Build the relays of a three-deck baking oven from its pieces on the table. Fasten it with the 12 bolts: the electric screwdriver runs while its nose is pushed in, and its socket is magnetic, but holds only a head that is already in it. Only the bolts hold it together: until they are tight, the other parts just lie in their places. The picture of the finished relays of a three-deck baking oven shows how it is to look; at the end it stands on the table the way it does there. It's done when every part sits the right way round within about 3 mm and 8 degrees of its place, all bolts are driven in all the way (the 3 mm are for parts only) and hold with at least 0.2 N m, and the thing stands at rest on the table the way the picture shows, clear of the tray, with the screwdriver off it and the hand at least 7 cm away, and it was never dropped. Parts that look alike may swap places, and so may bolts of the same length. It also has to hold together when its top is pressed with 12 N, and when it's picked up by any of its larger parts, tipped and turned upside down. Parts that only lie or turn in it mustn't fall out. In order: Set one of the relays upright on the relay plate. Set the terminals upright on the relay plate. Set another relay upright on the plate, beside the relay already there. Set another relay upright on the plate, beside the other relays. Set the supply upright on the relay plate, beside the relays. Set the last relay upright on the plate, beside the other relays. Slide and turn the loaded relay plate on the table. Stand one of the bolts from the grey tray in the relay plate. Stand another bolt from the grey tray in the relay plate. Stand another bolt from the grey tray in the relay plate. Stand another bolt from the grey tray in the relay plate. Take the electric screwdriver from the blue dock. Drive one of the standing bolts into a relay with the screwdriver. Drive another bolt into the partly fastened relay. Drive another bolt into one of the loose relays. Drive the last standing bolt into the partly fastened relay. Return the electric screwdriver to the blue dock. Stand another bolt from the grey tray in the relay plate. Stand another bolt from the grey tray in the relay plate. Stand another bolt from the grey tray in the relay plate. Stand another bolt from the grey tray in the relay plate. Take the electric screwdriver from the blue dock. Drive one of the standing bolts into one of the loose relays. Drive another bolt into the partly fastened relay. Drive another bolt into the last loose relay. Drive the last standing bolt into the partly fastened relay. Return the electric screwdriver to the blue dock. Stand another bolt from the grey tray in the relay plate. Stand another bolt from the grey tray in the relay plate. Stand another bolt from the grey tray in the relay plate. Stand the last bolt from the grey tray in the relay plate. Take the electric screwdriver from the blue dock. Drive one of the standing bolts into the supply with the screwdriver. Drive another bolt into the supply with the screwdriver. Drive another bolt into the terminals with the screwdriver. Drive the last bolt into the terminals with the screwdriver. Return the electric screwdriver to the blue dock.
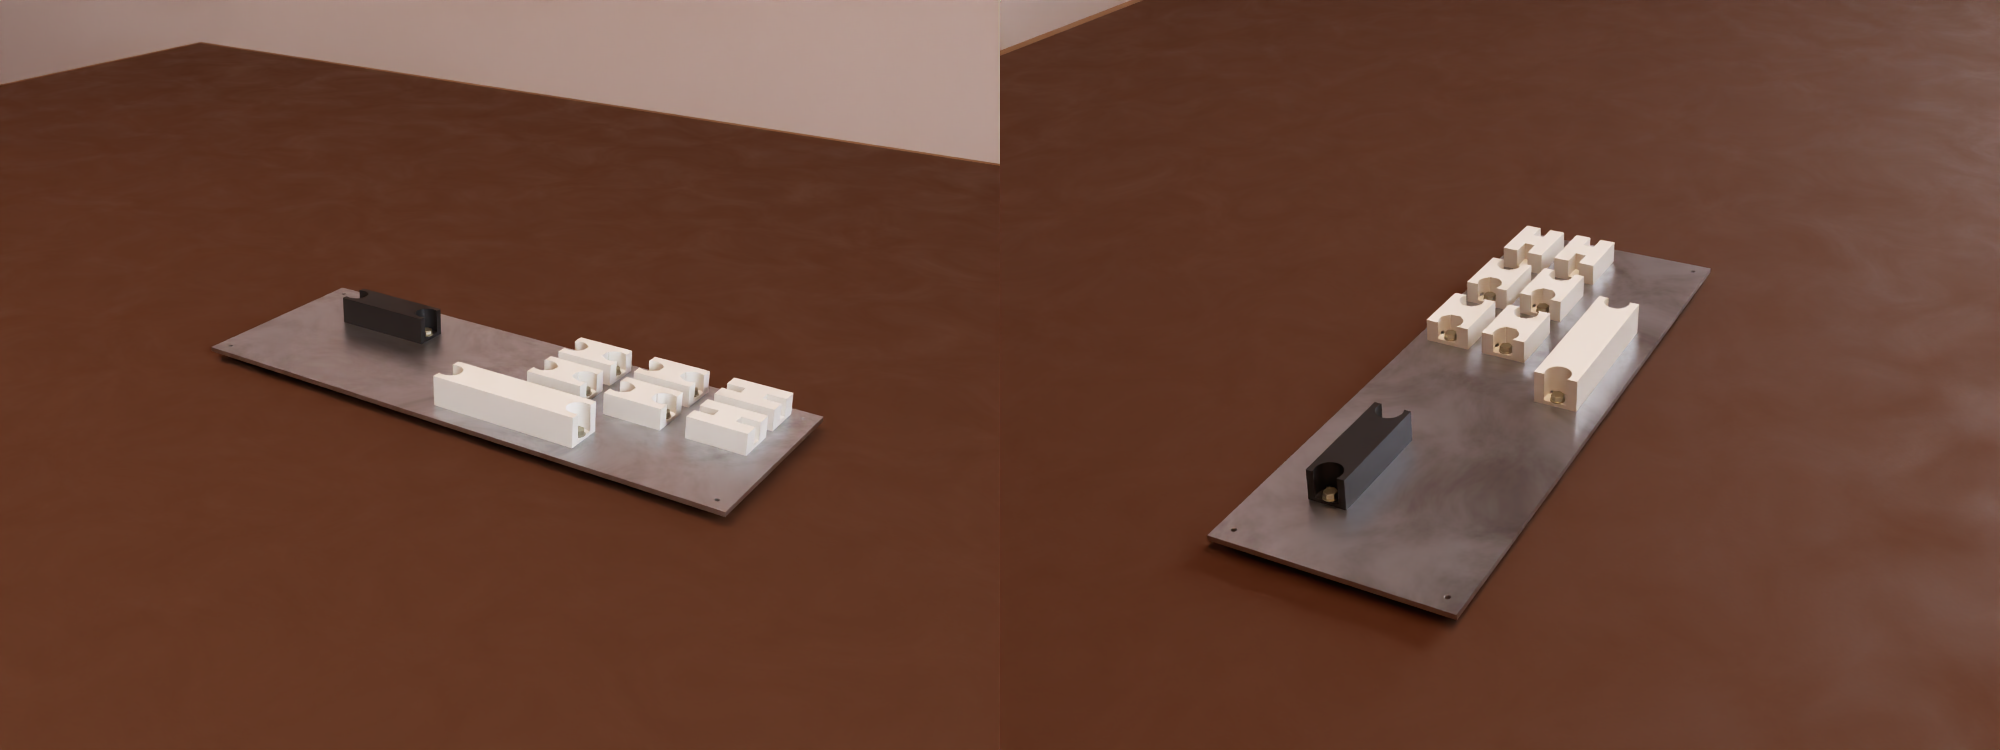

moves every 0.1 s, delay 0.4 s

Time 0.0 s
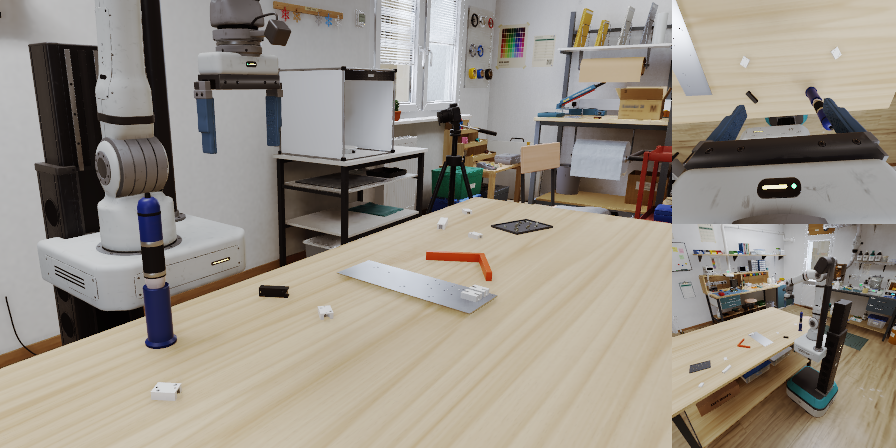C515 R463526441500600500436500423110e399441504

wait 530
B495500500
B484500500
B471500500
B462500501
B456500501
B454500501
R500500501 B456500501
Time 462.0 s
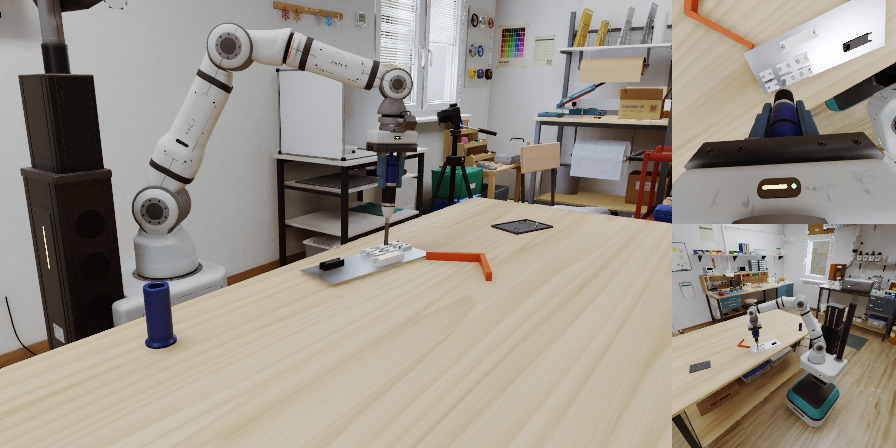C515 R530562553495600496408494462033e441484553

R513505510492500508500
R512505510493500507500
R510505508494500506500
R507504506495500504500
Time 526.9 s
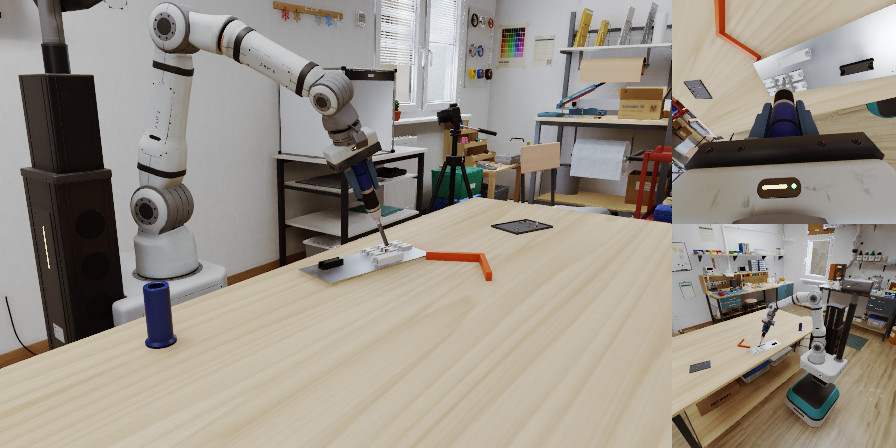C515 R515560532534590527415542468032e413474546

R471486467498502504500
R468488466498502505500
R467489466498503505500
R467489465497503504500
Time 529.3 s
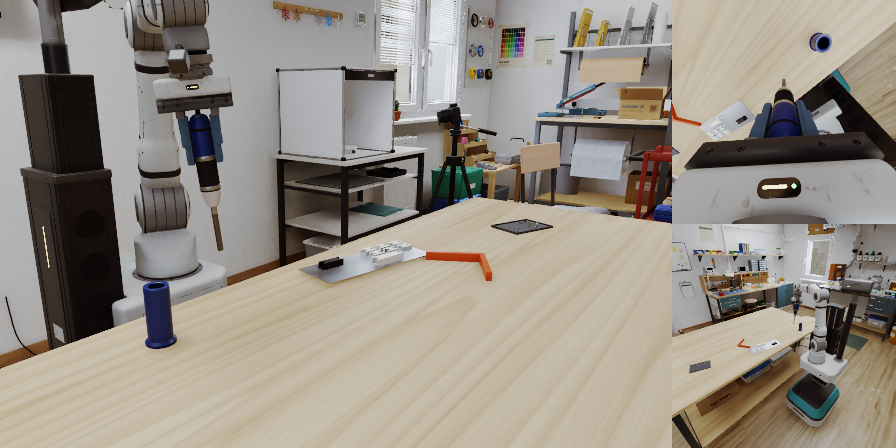C515 R444533455508600506402509482032e401474537

R486523484498501502500
R493534491
R498539498
R501539500
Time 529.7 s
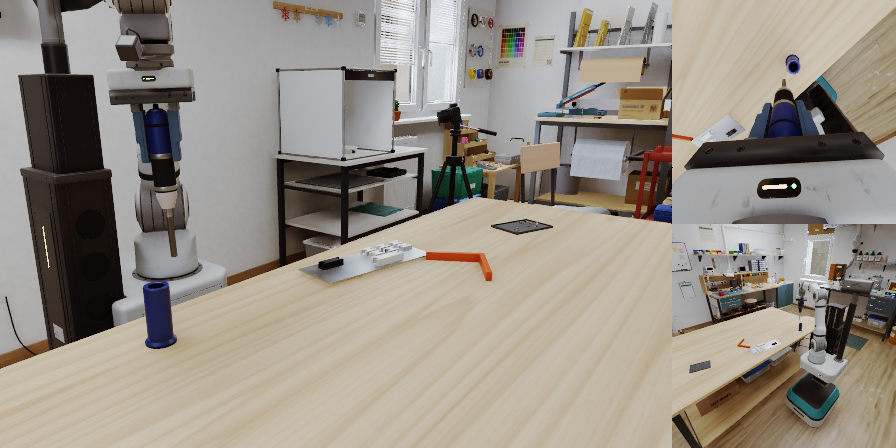C515 R431531442503600502401503486032e402475530

R501535500
R500528500
R500521500
R501516501
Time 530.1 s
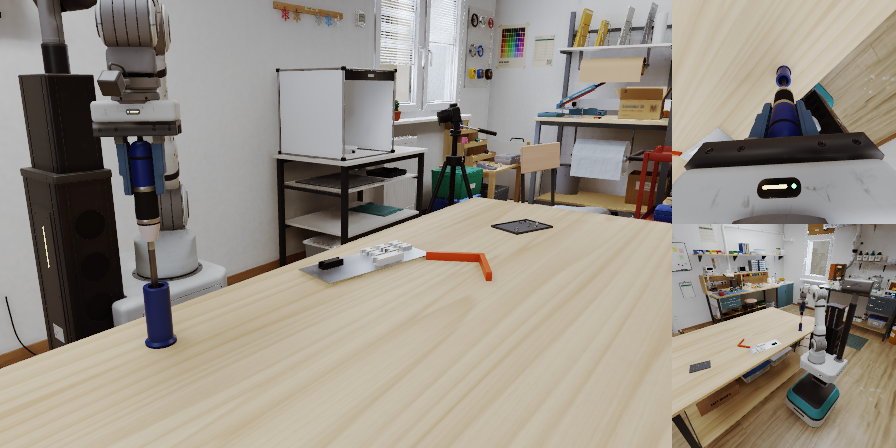C515 R427544437501600500401501487032e402476527

R501514501
R501511501
R500507500
R501503500
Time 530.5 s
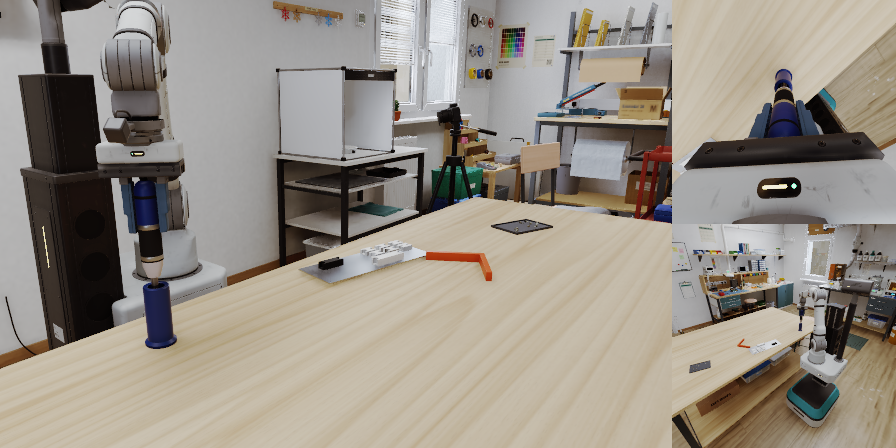C515 R428557437501600500401501487032e402476524

R500501501500500500530
hold
hold
hold
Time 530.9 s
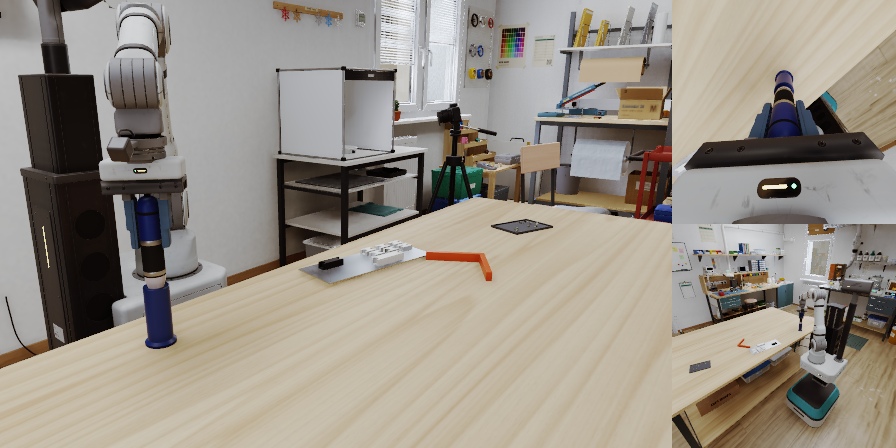C515 R428563437501600500401501487032e403477523

hold
hold
hold
hold
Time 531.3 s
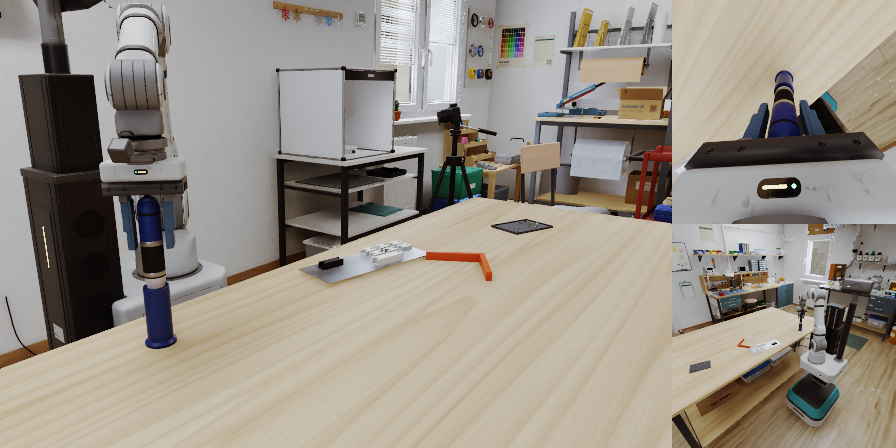C515 R428563438501600500401501487048e403477523

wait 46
R500495500
R500489500
R500479501
R500470501
R500460500
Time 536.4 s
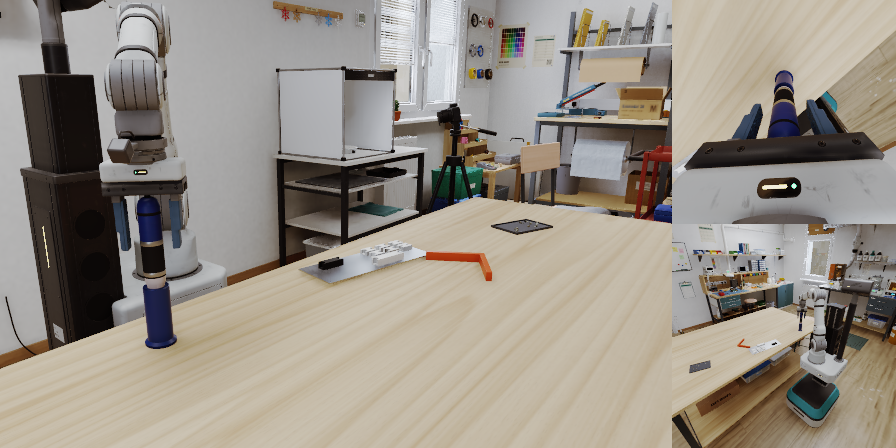C515 R428563438501600500401501487062e403477523

R500454499
R503455500
R508460501
R517472502
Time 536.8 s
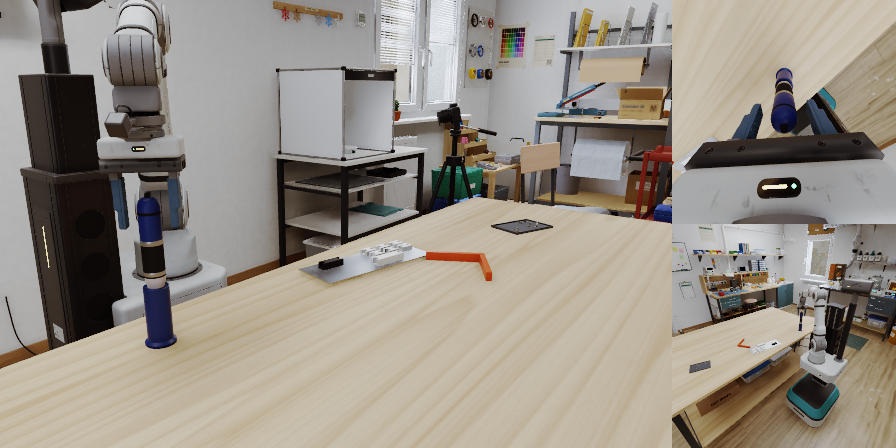C515 R428553438501600500401501487062e402476525

R525485502500501500500
R531502504501502500500
R533515505
R532527504500501500500
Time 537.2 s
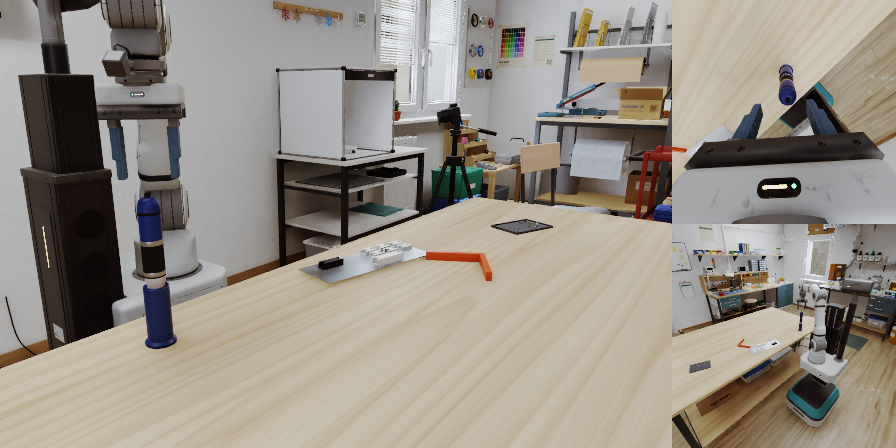C515 R430535438501600499401501487062e402476527

R530535503500501500500
R529540503500501500500
R529541503500501500500
R527542502
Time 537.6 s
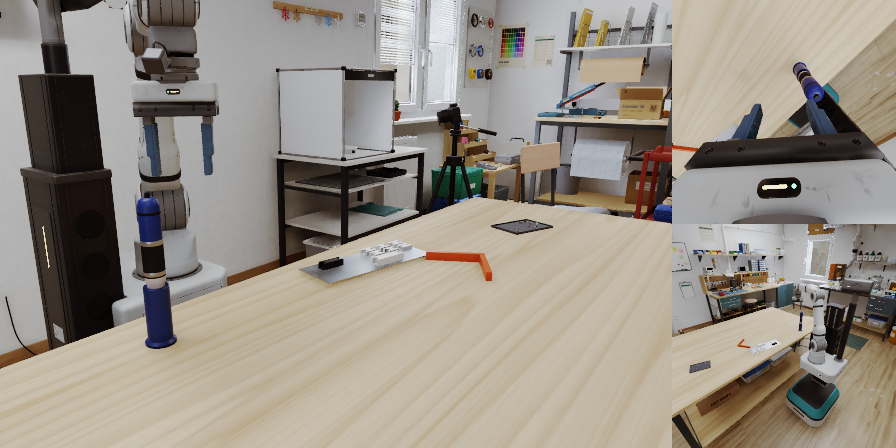C515 R443537439500600500401501489062e405477525

R525543501500501499500
R522545502
R520546503
R517543502499501500500
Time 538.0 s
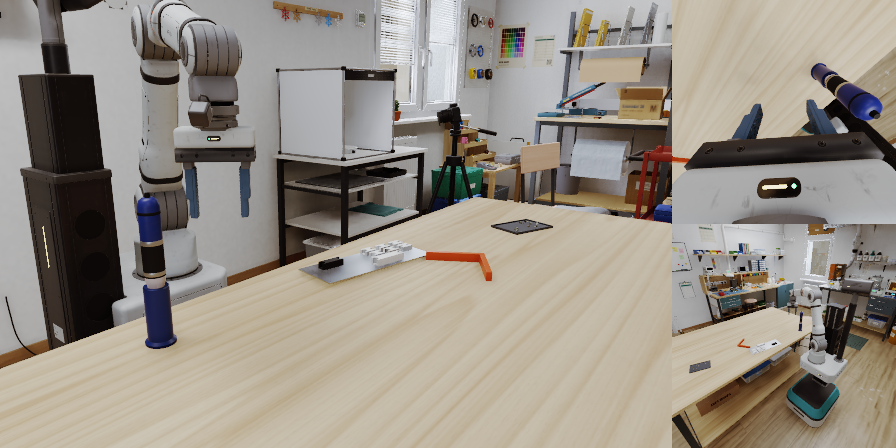C515 R455554440500600500400500490062e411478521

R514538502
R510528501
R506519500
R503510500
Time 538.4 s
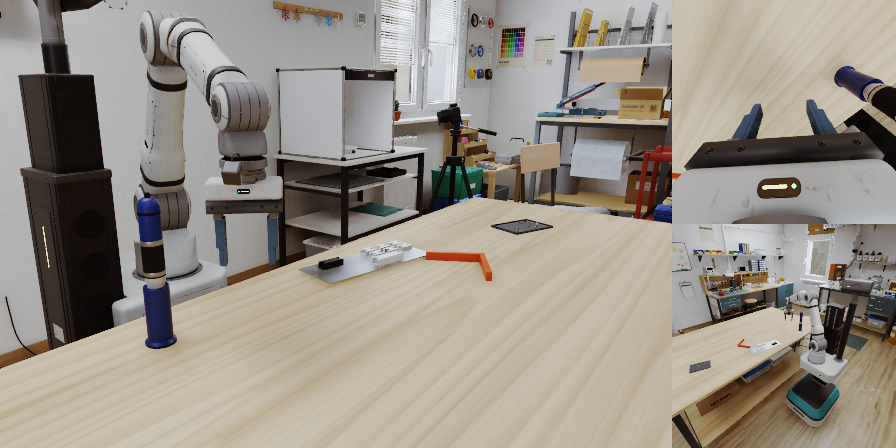C515 R464573441500600501400500491062e417482516

hold
hold
hold
hold
